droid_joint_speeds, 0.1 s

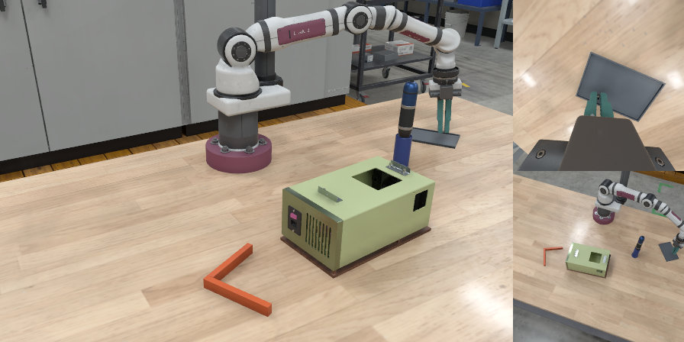R joints -76 74 38 -24 73 97, 155 573 28, 7 9 -99, -64 -76 -11, 6. Camera 1120 -579 583, -78 44 -44, 49 87 0

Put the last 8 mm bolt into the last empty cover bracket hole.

[-0.06, 0.08, -0.17, -0.21, 0.24, 0.74, 1.00]
